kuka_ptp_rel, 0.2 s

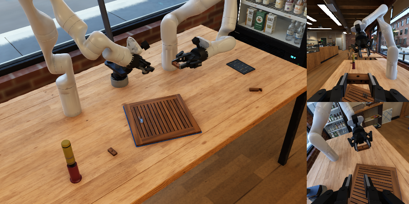R joints -33 19 -47 114 -47 57 -88, 381 -67 1071, -7 78 -62, 96 -12 -27, 27. L joints -38 54 -39 123 -70 63 161, 411 89 1036, 0 -100 0, -100 0 0, 45. Camera 1337 -752 1770, -64 47 -61, 62 79 -4

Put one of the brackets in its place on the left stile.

R: PTP_REL {A1 -1.80, A2 1.28, A3 -1.18, A4 1.33, A5 -3.74, A6 -0.46, A7 -2.77}
L: GRIP(34.8)
